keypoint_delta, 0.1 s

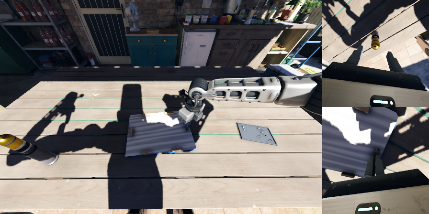R 128 439 297, 0 100 0, 78 0 62, 5. L -457 238 145, 0 100 0, 71 0 -70, 68. Base. Head 1 47. Camera 480, 0 73 68, 100 0 0

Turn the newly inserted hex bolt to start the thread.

R500501499500500512500500490 L500500500 B500500500 E500499
